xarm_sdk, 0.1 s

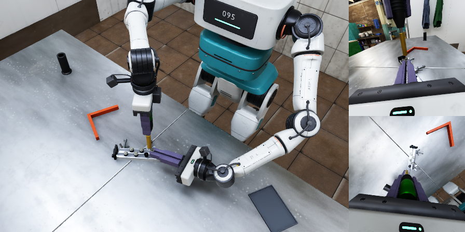R 576 -12 982, 0 0 -100, -85 -53 0, 36. L 573 4 837, 16 -97 -19, -99 -17 0, 5. Base. Camera 1000 405 1723, -52 -38 -76, -60 80 1
right.set_servo_cartesian([576.2, -12.4, 981.6, -179.8, -0.2, -57.8])
right.set_gripper_position(241)
left.set_servo_cartesian([573.0, 4.4, 836.9, 178.7, -79.3, -79.0])
left.set_gripper_position(31)
base.move(0.0, 0.0, 0.0)

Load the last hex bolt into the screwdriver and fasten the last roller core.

right.set_servo_cartesian([576.0, -12.5, 983.0, -179.8, -0.2, -57.8])
right.set_gripper_position(0)
left.set_servo_cartesian([573.0, 4.4, 837.6, 179.3, -79.4, -79.7])
left.set_gripper_position(2)
base.move(0.1, 0.0, 0.0)
